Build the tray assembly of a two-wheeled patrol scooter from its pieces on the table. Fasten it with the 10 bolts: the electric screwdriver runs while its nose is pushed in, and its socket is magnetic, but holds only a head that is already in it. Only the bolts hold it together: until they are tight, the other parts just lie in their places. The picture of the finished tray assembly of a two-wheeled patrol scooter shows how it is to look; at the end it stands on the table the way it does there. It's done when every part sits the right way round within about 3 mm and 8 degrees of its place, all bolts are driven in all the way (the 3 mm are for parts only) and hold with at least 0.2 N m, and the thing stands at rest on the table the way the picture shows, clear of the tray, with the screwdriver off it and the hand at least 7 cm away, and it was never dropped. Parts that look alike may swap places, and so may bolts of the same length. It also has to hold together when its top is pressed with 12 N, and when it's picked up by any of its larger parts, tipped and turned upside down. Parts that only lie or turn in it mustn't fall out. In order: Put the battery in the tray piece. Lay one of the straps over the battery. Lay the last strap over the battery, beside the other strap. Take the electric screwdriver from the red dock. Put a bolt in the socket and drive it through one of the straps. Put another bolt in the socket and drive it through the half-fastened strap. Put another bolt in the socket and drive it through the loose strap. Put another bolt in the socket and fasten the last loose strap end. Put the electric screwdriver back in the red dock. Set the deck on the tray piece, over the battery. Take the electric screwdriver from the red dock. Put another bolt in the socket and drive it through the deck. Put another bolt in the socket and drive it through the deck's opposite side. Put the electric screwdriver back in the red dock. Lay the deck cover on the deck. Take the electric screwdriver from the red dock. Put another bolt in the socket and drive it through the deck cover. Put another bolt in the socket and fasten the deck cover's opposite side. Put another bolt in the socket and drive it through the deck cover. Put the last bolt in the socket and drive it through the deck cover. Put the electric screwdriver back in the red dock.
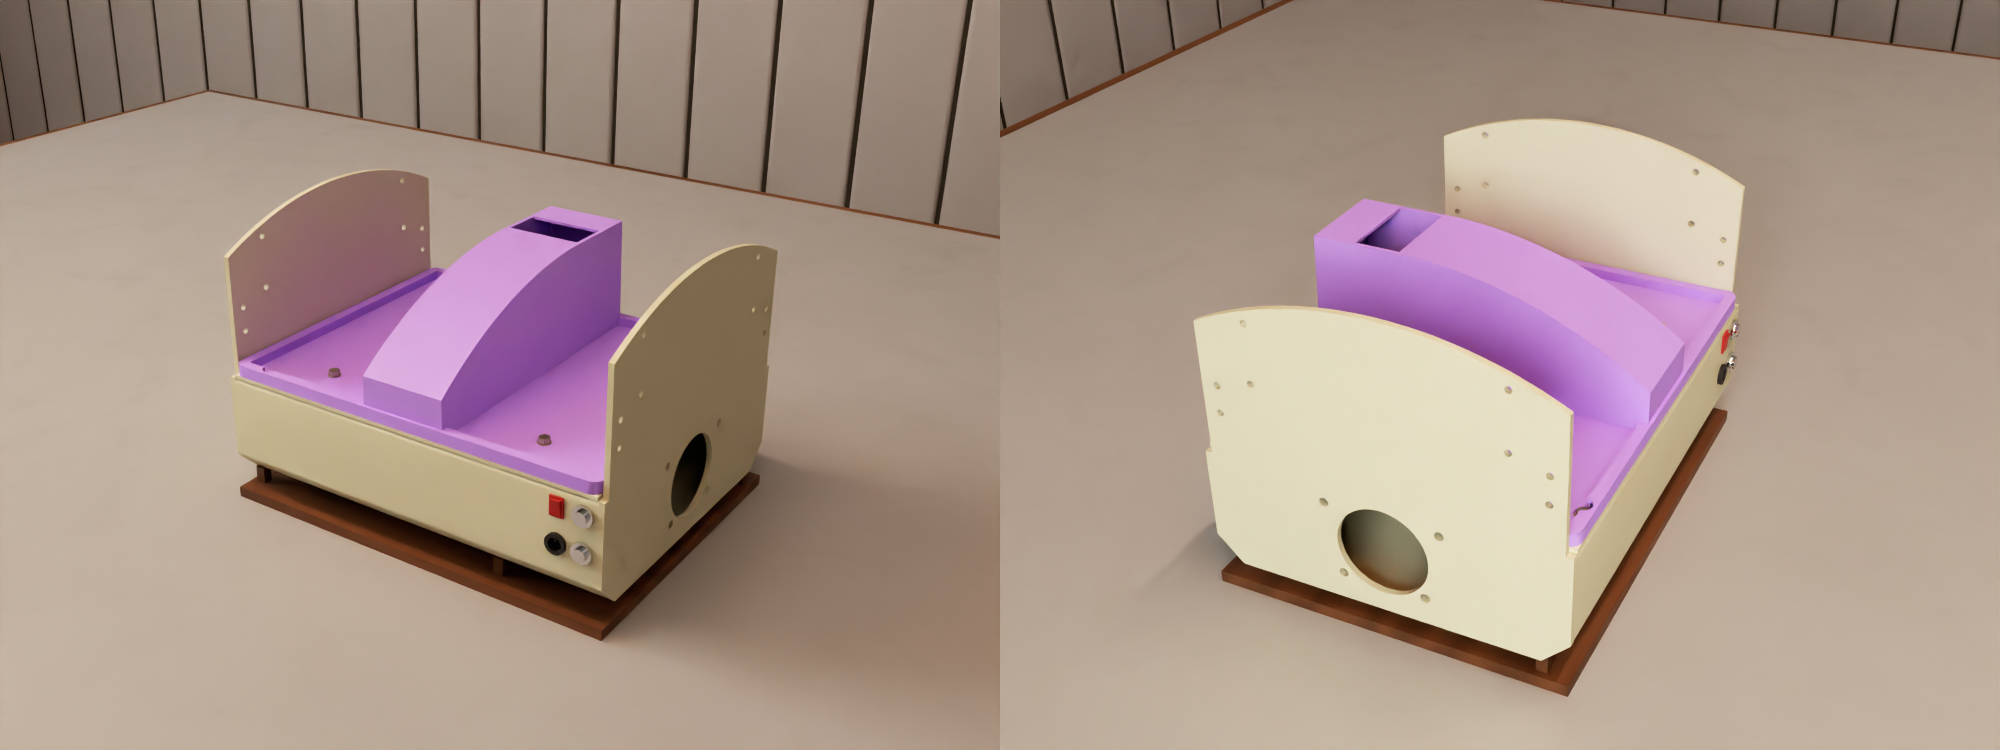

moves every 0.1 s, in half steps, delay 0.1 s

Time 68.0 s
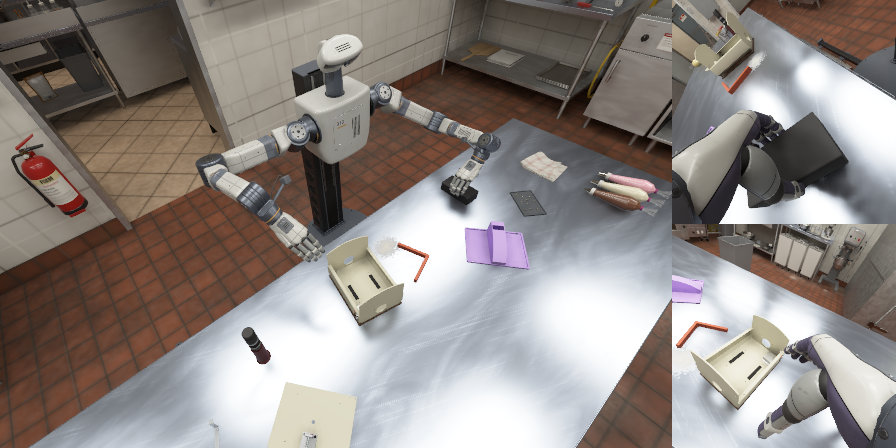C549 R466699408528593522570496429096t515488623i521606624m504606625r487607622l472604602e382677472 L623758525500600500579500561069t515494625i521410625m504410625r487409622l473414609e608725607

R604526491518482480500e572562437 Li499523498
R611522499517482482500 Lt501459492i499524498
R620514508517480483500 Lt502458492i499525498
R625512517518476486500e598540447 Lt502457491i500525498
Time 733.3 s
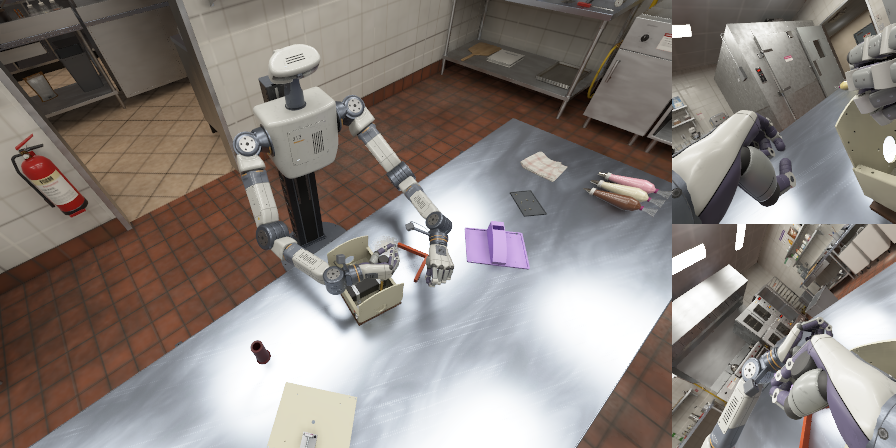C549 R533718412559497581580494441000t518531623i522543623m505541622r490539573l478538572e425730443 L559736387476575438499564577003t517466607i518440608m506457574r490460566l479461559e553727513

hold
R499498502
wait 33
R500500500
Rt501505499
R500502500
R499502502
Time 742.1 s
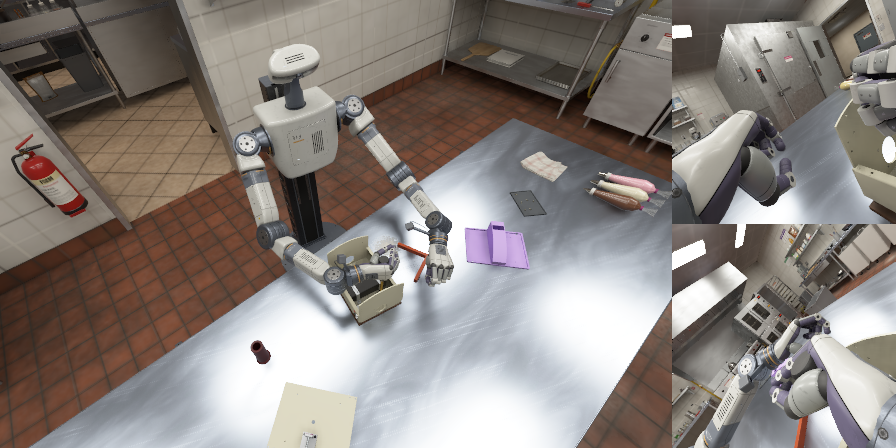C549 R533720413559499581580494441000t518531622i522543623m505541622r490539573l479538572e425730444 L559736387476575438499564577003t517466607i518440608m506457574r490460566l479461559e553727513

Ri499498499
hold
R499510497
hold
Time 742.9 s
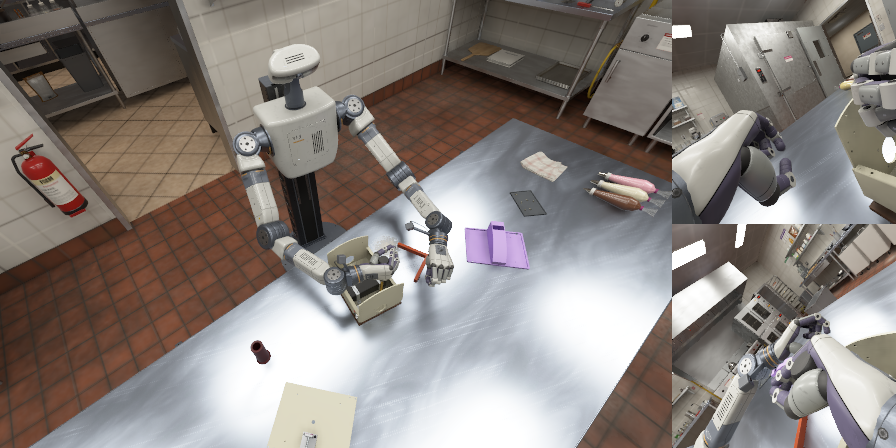C549 R533721413559499581580494441000t518531622i522543623m505541622r490539573l479538572e425730444 L559736387476575438499564577003t517466607i518440608m506457574r490460566l479461559e553727513

hold
hold
hold
hold
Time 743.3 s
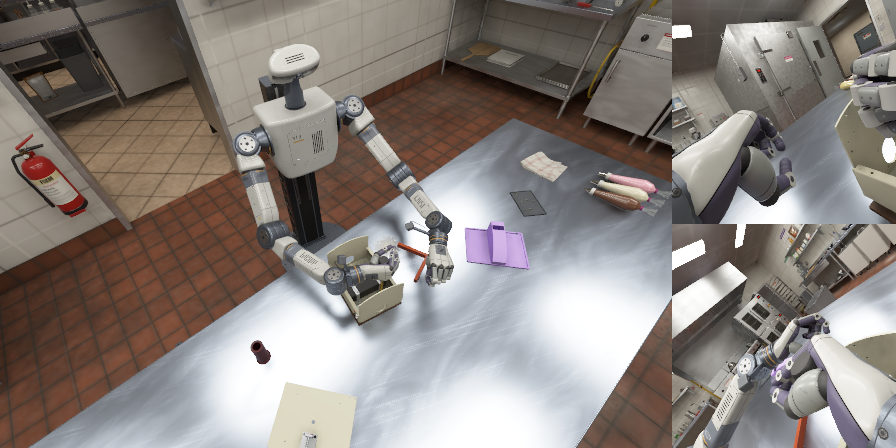C549 R533721413559499581580494441000t518531622i522543623m505541622r490539573l479538572e425730444 L559736387476575438499564577003t517466607i518440608m506457574r490460566l479461559e553727513

hold
hold
hold
hold
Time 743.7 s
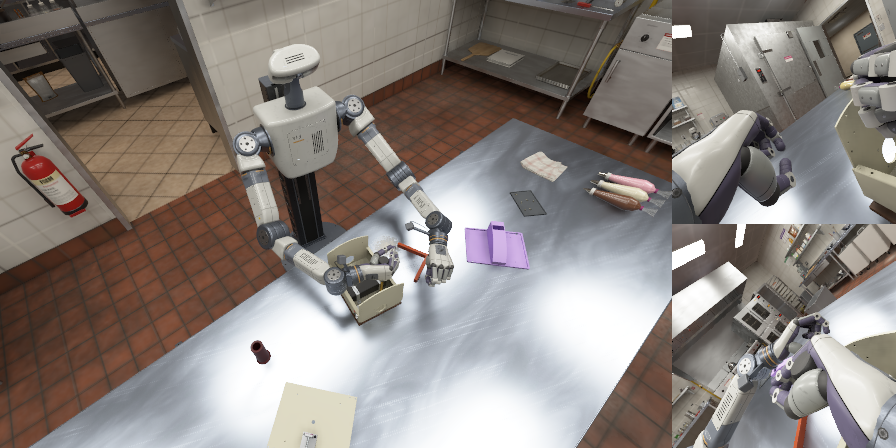C549 R533721413559499581580494441000t518531622i522543623m505541622r490539573l479538572e425730444 L559736387476575438499564577003t517466607i518440608m506457574r490460566l479461559e553727513

hold
Ri500499499
hold
hold
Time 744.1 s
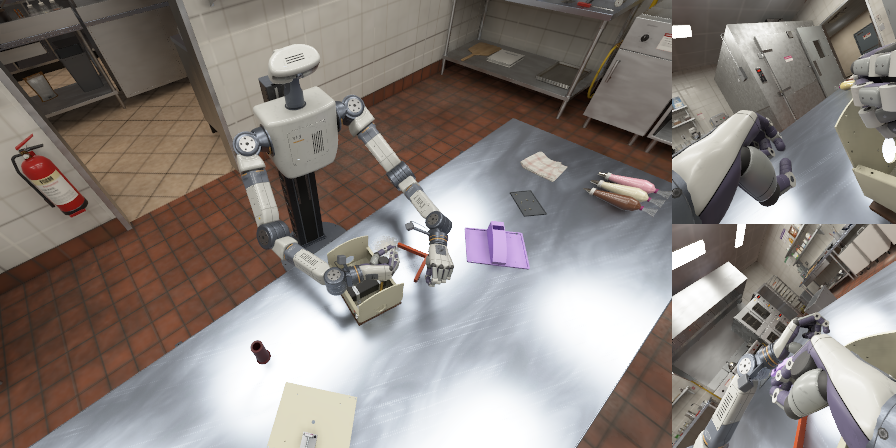C549 R533721413559499581581494441000t518531622i522543623m505541622r490539573l479537572e425731444 L559736387476575438499564577003t517466607i518440608m506457574r490460566l479461559e553727513

R500510500i499498499
hold
hold
R498510499
hold
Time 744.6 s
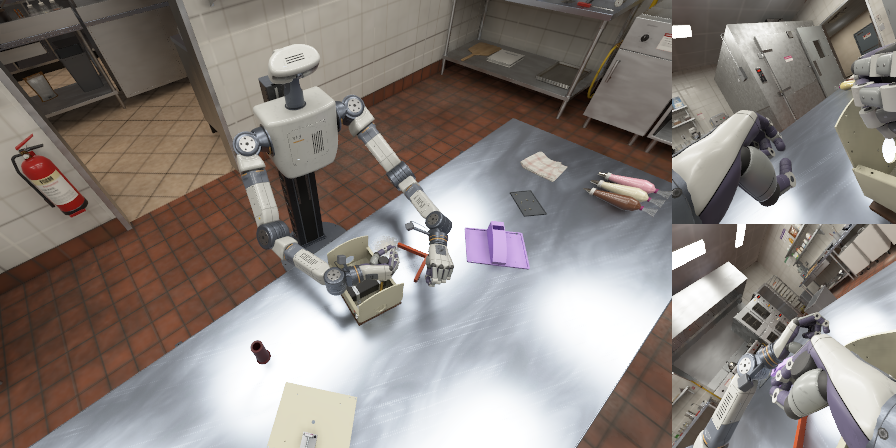C549 R533721413559499581580494441000t518531622i522543623m505541622r490539573l479538572e425731444 L559736387476575438499564577003t517466607i518440608m506457574r490460566l479461559e553727513

hold
hold
hold
hold
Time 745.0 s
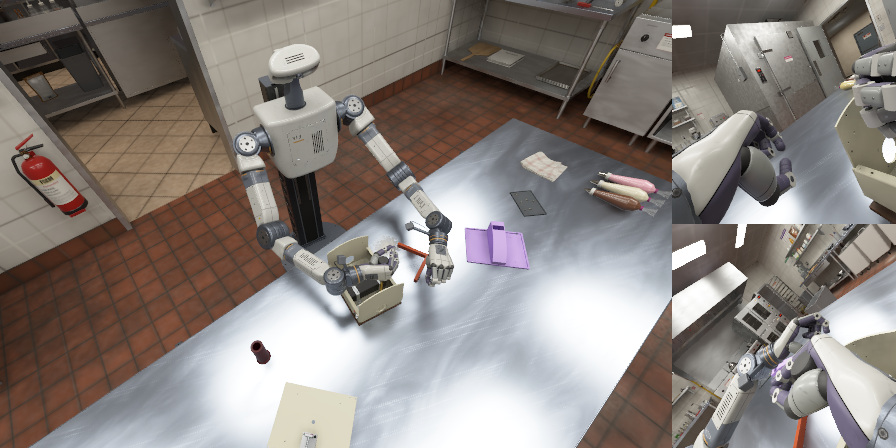C549 R533721413559499581580493441000t517531622i522543623m505541622r490539573l479538572e425731444 L559736387476575438499564577003t517466607i518440608m506457574r490460566l479461559e553727513

hold
hold
hold
hold
hold
hold
hold
Rt500505499
hold
hold
hold
hold
Ri500499500
hold
hold
Rt500504499i499497499
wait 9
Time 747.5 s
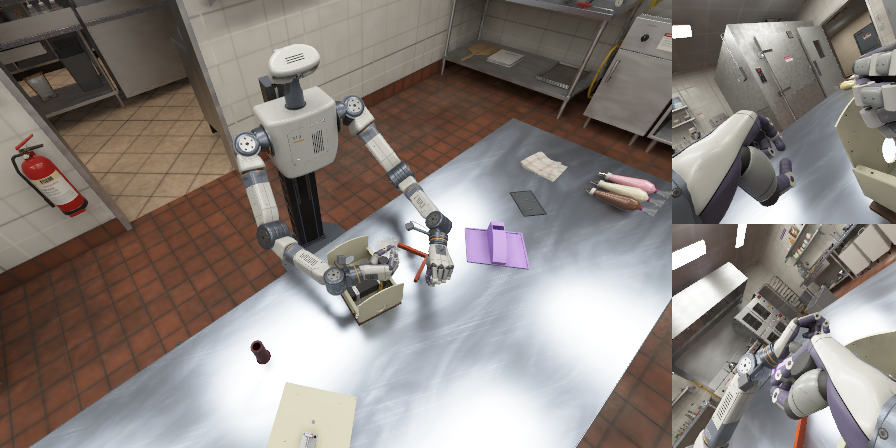C549 R533721413559499581580493441000t518532622i523543623m505541622r490539573l479538572e425731444 L559736387476575438499564577003t517466607i518440608m506457574r490460566l479461559e553727513

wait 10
Rt501504499
hold
hold
hold
hold
hold
hold
R501506498i498497498
R501500498
R498492499i499497499
R498486499i500498499
R498480499
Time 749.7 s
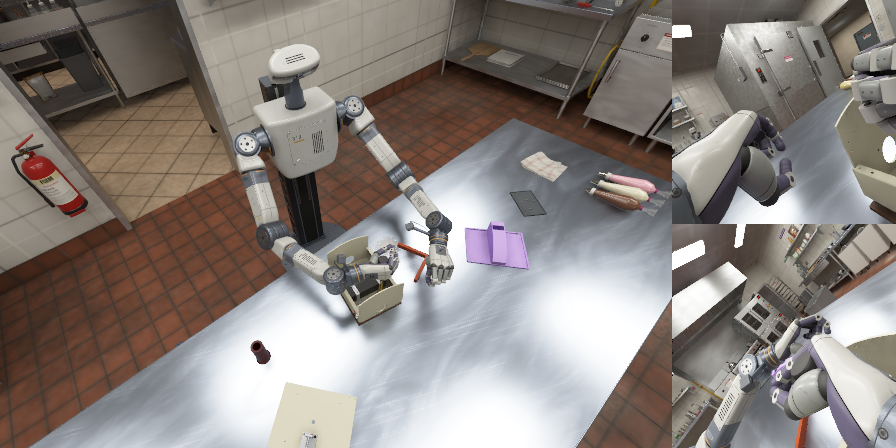C549 R533720413559499581580494441000t518531622i522542623m505541622r490539573l478538572e425731444 L559736387476575438499564577003t517466607i518440608m506457574r490460566l479461559e553727513

R500474500
R500480500
R500492500
hold
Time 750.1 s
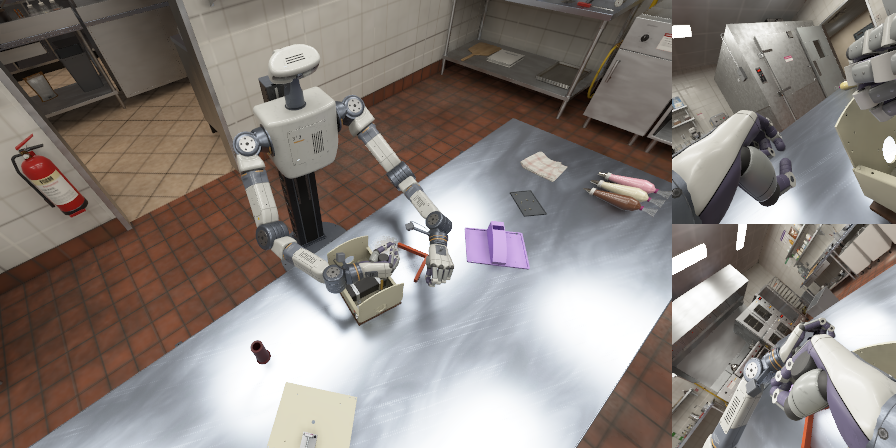C549 R533716413559497581580494441000t518531622i522543623m505541622r490539573l478538572e425730443 L559736387476575438499564577003t517466607i518440608m506457574r490460566l479461559e553727513

R500498500
hold
hold
hold
hold
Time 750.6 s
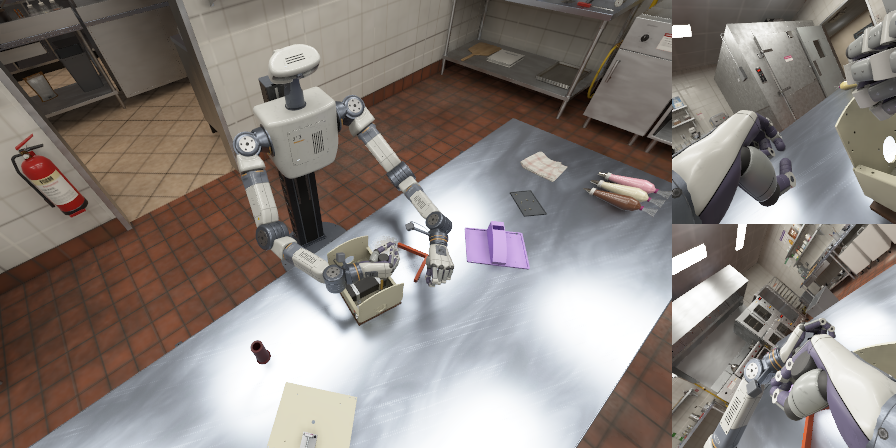C549 R533716413559497581580494441000t518531622i522543623m505541622r490539573l478538572e425730443 L559736387476575438499564577003t517466607i518440608m506457574r490460566l479461559e553727513

hold
hold
hold
hold
hold
hold
hold
hold
hold
hold
hold
hold
hold
hold
hold
hold
hold
hold
hold
hold
hold
hold
hold
hold
Ri499498499
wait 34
R499496502
R499492502
R499482502e494492490
R500470500
R495458496499502502500
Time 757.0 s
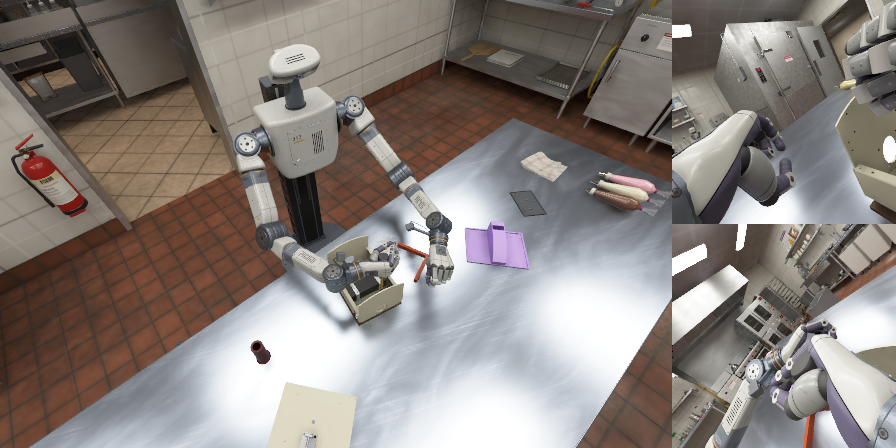C549 R533715413559497581580494441000t518531622i522543623m505541622r490539573l478538572e424729443 L559736387476575438499564577003t517466607i518440608m506457574r490460566l479461559e553727513

R490444489499504502500
R480432482500508500500
R467430476500512500500
R453432469497514501500t501504500e449482476
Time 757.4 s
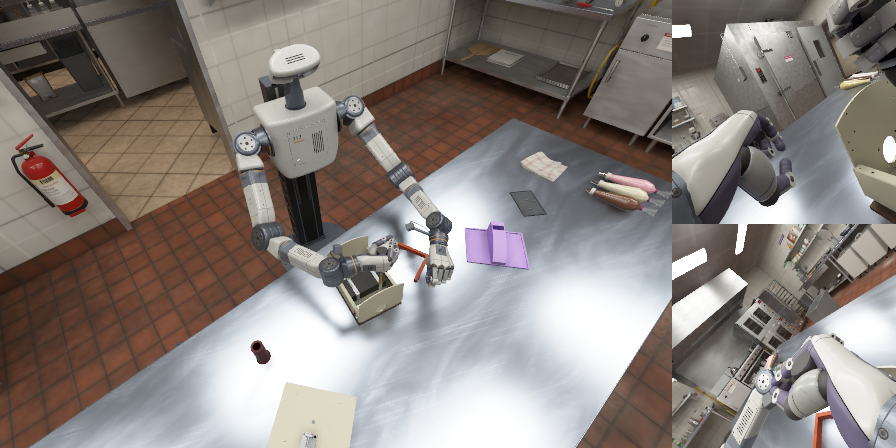C549 R531703410562497579579494438000t518531622i522543623m505541622r490539573l478538572e421727439 L559736387476575438499564577003t517466607i518440608m506457574r490460566l479461559e553727513

R442438464497516501500
R433452460500518500500
R426468456500518500500
R419478451500518500500t501505499e432492494
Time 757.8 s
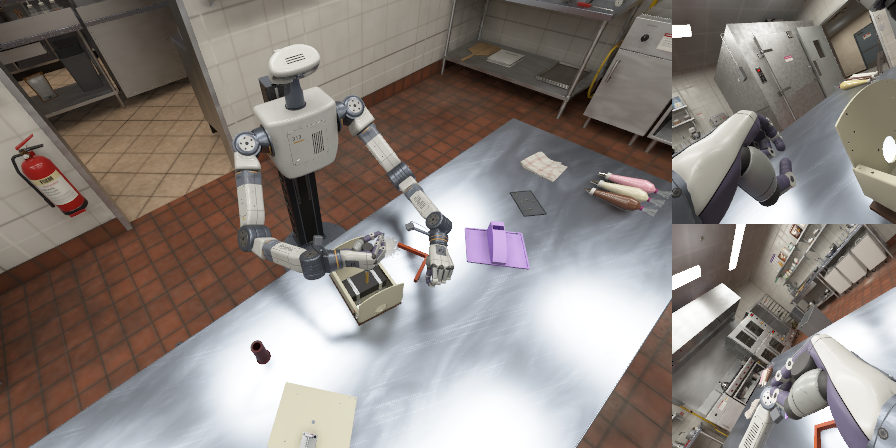C549 R519691402571497571570494429000t518531623i522543623m505541622r490539573l478538572e409724435 L559736387476575438499564577003t517466607i518440608m506457574r490460566l479461559e553727513

R417488446500518500500
R414494444500518500500
R415496445499518502500
R416496447497518501500e442492506
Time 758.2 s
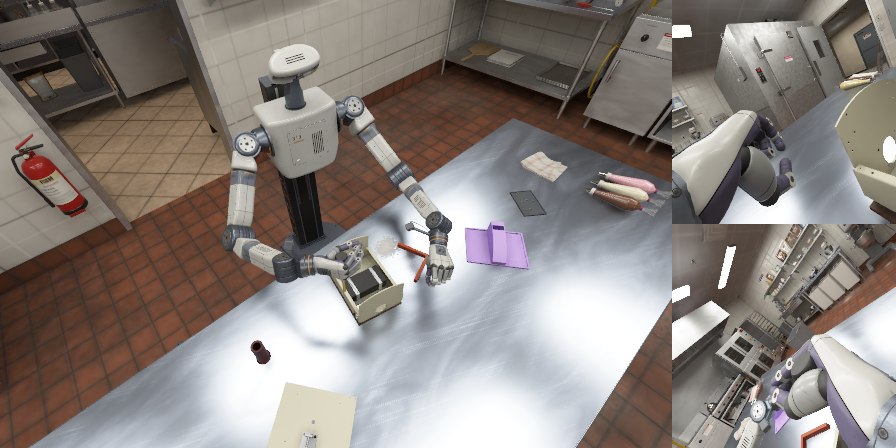C549 R501688390580497560560495420000t518531623i522543623m505541622r490539573l478538572e395723436 L559736387476575438499564577003t517466607i518440608m506457574r490460566l479461559e553727513

R415496447498518499500
R415498447500518500500
R416498443499518502500
R416494443499518502500
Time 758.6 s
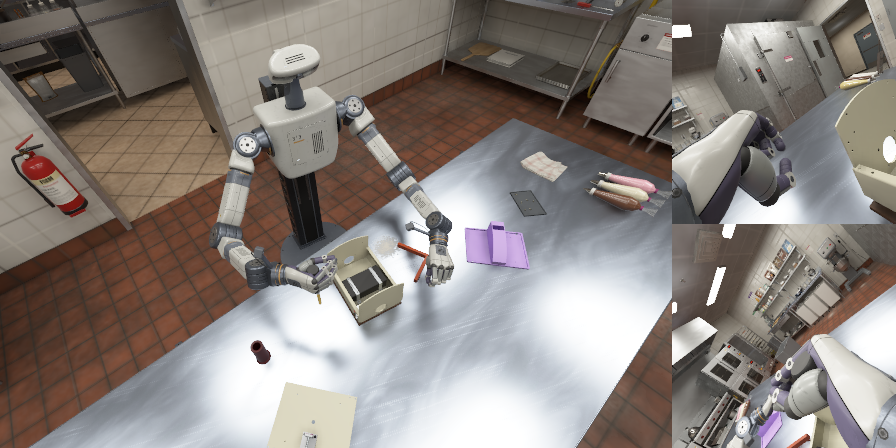C549 R483687378588497548548494412000t518531623i522543623m505541622r490539573l478538572e383722438 L559736387476575438499564577003t517466607i518440608m506457574r490460566l479461559e553727513

R416490447500518500500
R415490451500518500500e457484506
R416494449499518502500
R417498446499518502500
